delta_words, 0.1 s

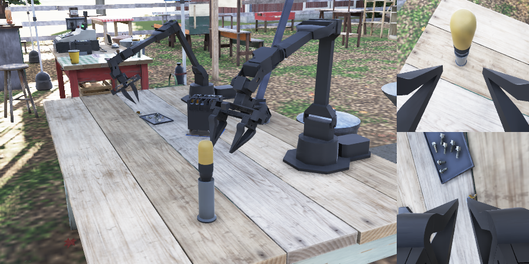R -298 462 1876, 49 87 -6, -86 46 -23, 13. L 54 351 953, -39 85 -36, -68 -1 73, 61. Camera 525, -1 31 95, 100 2 0

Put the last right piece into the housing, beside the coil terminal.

R left 2 down 1 near 5 tipaway 14 cw 11 tipleft 4 L close 1
